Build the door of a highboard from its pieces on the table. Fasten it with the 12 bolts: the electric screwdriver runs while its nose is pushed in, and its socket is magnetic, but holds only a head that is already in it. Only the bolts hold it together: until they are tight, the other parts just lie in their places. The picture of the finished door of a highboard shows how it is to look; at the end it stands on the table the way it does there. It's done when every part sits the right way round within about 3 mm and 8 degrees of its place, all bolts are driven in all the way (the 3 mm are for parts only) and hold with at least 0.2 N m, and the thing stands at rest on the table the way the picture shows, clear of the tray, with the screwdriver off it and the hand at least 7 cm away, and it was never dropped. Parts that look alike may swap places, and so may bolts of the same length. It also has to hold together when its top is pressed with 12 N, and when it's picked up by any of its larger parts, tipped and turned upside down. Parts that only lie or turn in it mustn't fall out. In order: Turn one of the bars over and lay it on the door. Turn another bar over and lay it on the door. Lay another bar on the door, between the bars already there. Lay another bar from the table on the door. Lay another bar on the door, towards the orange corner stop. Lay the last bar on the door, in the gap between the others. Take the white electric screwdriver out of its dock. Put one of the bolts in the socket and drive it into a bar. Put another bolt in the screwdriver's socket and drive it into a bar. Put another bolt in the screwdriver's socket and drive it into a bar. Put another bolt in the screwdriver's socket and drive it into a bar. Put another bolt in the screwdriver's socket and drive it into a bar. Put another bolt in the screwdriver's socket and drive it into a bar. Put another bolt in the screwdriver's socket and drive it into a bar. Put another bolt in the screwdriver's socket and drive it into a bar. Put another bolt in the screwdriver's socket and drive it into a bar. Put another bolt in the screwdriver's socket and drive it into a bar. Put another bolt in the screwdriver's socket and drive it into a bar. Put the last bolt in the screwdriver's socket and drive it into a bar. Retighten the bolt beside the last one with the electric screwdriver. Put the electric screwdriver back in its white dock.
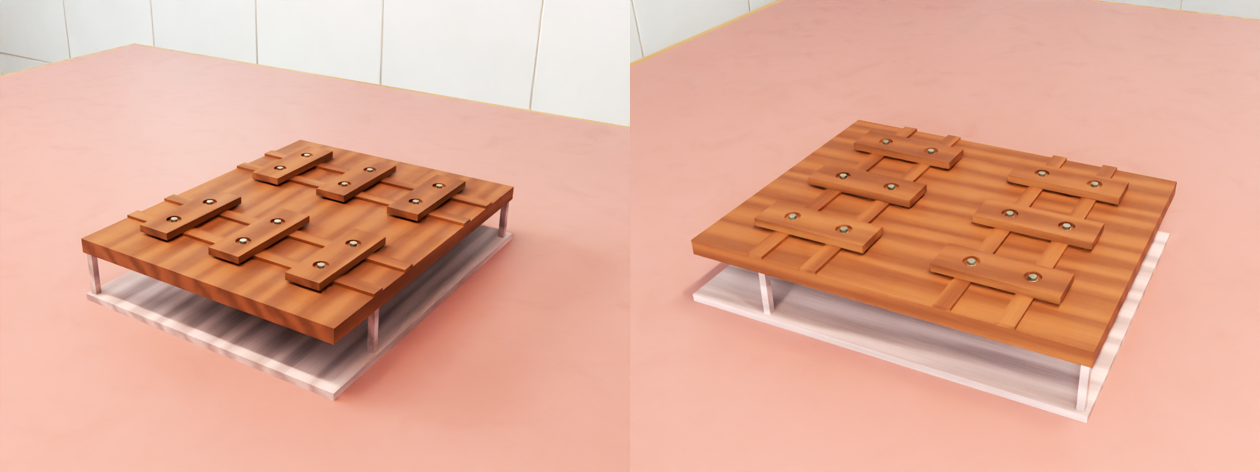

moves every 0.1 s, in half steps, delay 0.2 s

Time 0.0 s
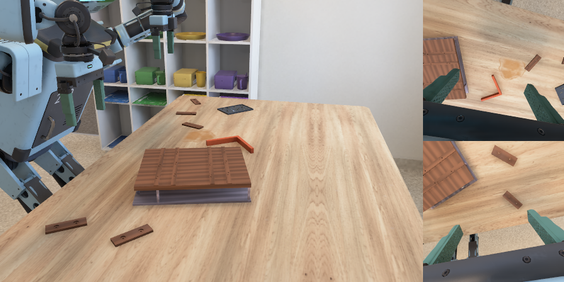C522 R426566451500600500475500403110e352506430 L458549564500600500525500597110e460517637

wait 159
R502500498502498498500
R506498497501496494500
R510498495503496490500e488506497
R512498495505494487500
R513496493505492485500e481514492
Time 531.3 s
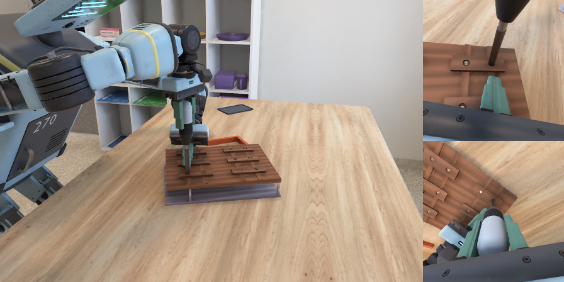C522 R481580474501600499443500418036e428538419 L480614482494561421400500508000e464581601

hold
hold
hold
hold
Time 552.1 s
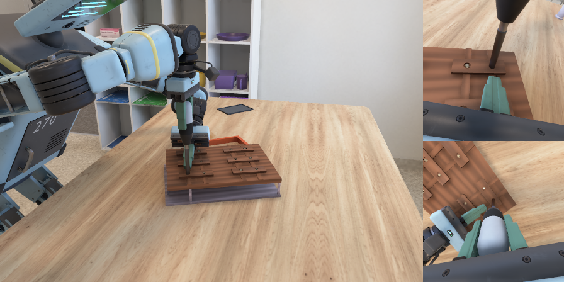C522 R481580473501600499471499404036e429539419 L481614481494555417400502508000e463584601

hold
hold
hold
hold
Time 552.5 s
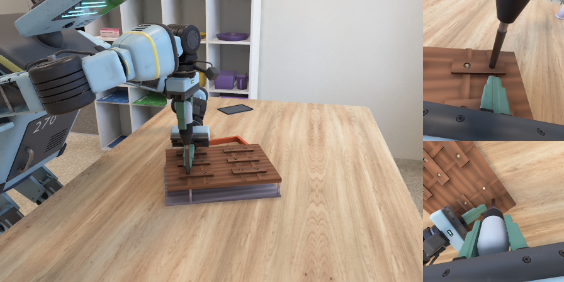C522 R481580474501600499472499404036e429539419 L481614481494555417400502508000e463584602

hold
hold
hold
hold
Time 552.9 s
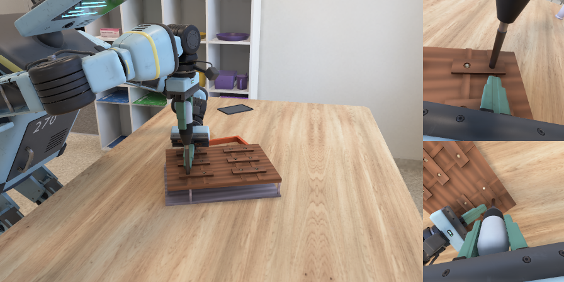C522 R481580474501600499471499404036e429539419 L481614481494555417400502508000e463584602

hold
hold
hold
hold
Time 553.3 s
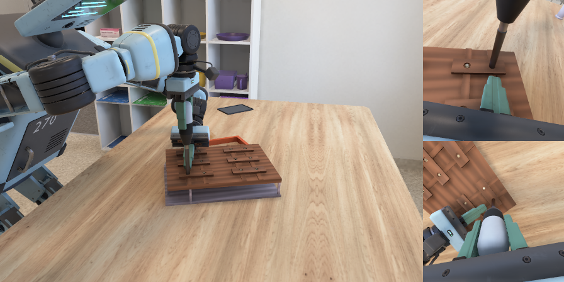C522 R481580474501600499471499404036e429539419 L481614481494555417400502508000e463584602

hold
hold
hold
hold
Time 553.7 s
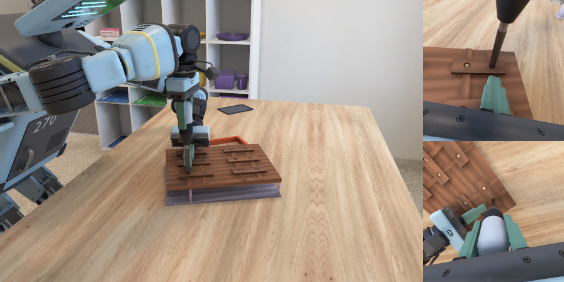C522 R481580474501600499471499404036e429539419 L481614481494555417400502508000e463584602

hold
hold
hold
hold
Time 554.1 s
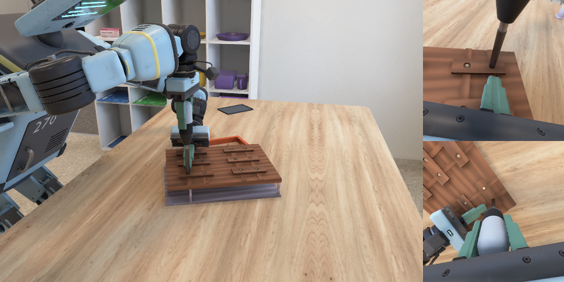C522 R481580474501600499471499404036e429539419 L481614481494555417400502508000e463584602

hold
hold
hold
hold
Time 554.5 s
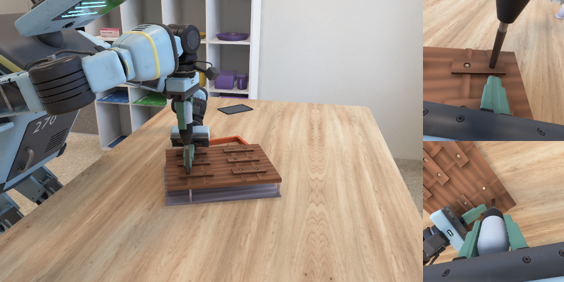C522 R481580474501600499471499404036e429539419 L481614481494555417400502508000e463584602

hold
hold
hold
hold
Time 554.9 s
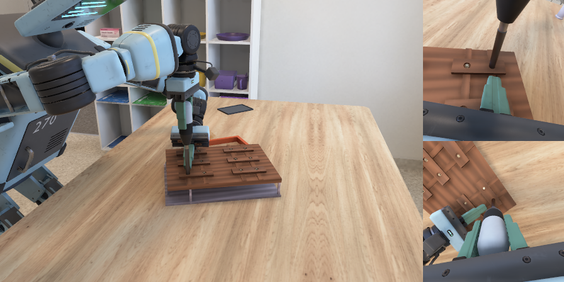C522 R481580474501600499471499404036e429539419 L481614481494555417400502508000e463584602

hold
hold
hold
hold
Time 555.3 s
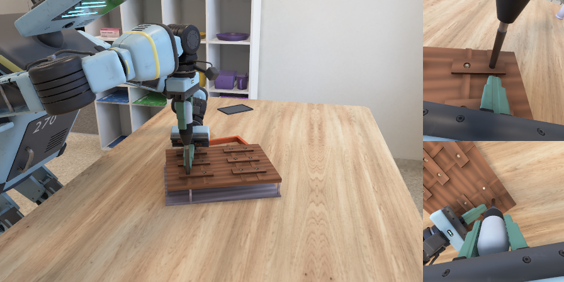C522 R481580474501600499472499404036e429539419 L481614481494555417400502508000e463584602

hold
hold
hold
hold
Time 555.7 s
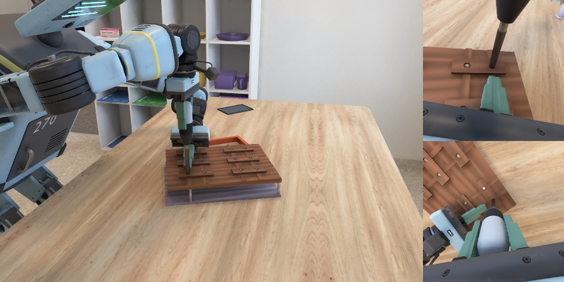C522 R481580474501600499471499404036e429539419 L481614481494555417400502508000e463584602

hold
hold
hold
hold
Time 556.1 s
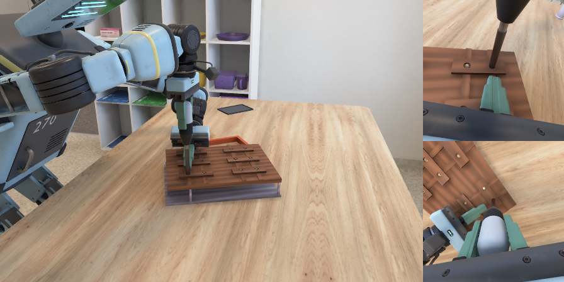C522 R481580474501600499472499404036e429539419 L481614481494555417400502508000e463584602

hold
hold
hold
hold
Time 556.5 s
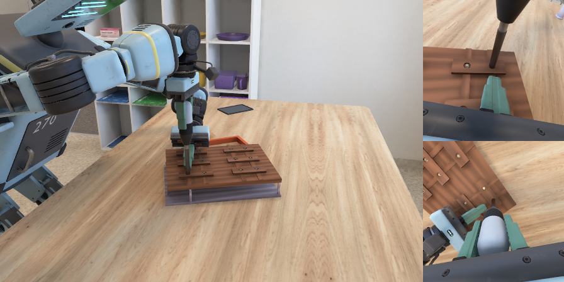C522 R481580474501600499471499404036e429539419 L481614481494555417400502508000e463584602

hold
hold
hold
R504474500500500504500
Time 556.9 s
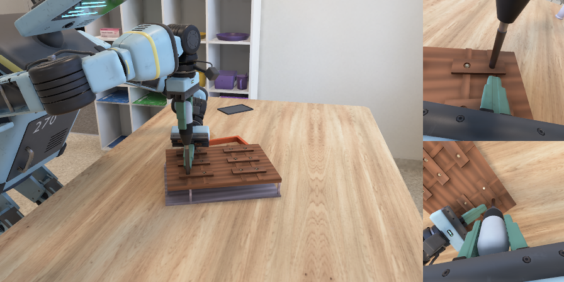C522 R481580474501600499472499404036e429539419 L481614481494555417400502508000e463584602

R506474501501500506500
R506474501501500506500
R506474501501500508500
R506474501
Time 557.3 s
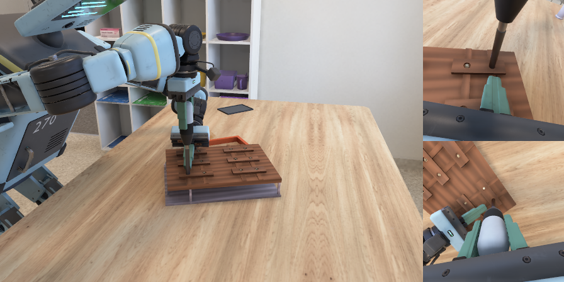C522 R482580474500600499472499404036e429539420 L481614481495555417400502508000e463584601

hold
hold
hold
hold
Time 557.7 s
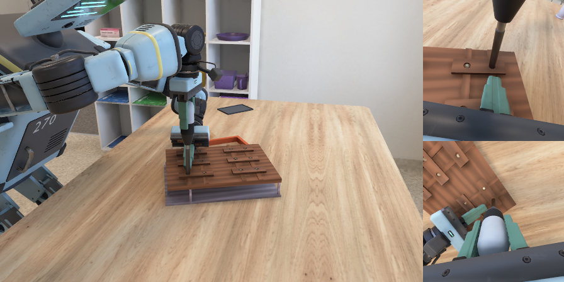C522 R482580474498600499472498404036e430539421 L481614481495555417400502508000e463584601

hold
hold
hold
R506474501501500506500
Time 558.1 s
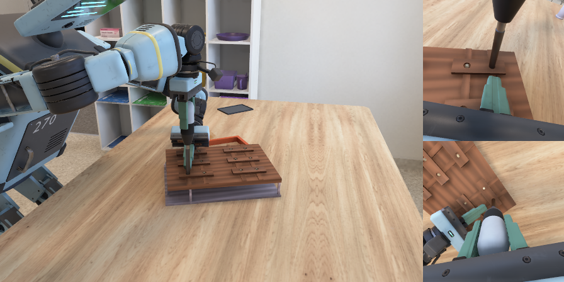C522 R482580474498600499472498404036e430539421 L481614481495555417400502508000e463584601

R510476503499500510500
R510476503
hold
R506476503
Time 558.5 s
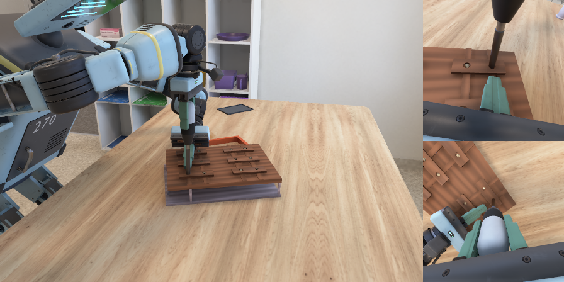C522 R483580473497600498472497404036e430539422 L481614481495556417400503508000e463584601

hold
hold
hold
hold
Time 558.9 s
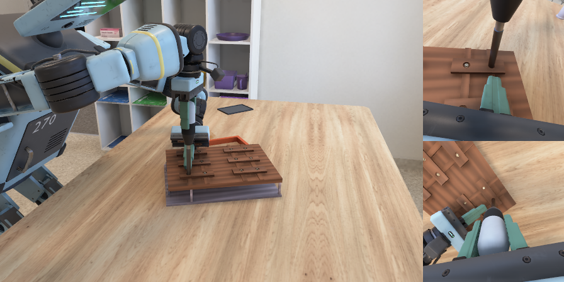C522 R483580473497600498472497404036e430539422 L481614481495556417400503508000e463584601

R504476504
R502476504500500504500
R498476502502500502500
R494476503502500498500
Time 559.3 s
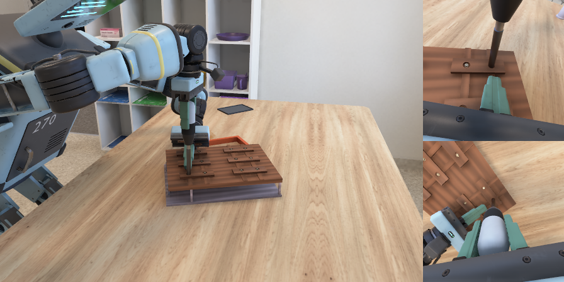C522 R483580473497600498472498404036e430539422 L481614481495556417400503508000e463584601

R492476503502500496500
R492476501504500496500
R492476501504500496500
R490476503503500494500
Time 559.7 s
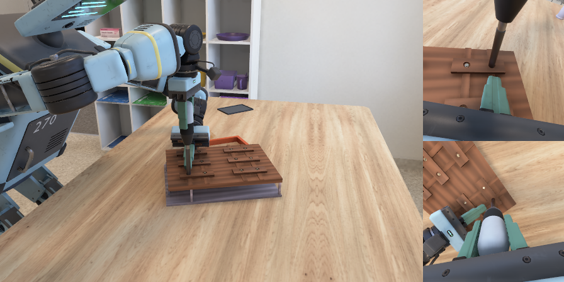C522 R481580473501600498472499404036e429539419 L481614481495555417400502508000e463584602

R492476503
R494476503504500498500
hold
R496476502
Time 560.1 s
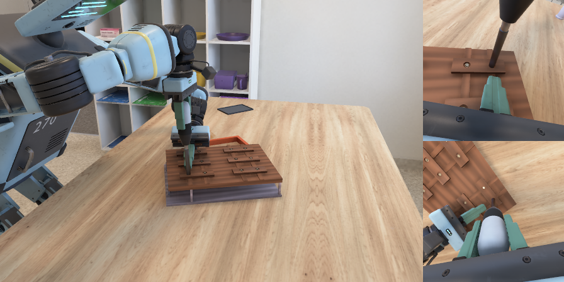C522 R480580473504600499472500404036e428539417 L481614481495555417400502508000e463584602

hold
hold
hold
R494476503
